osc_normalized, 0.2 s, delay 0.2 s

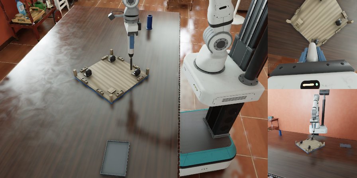R 471 -65 234, 1 1 -100, 0 -100 -1, 30. Base. Camera 612 829 776, -13 -72 -68, -99 17 0

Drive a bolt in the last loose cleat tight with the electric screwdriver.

[-0.107, -0.164, -0.058, -0.004, -0.001, 0.074, 1.00, 0.000, 0.000, 0.000]
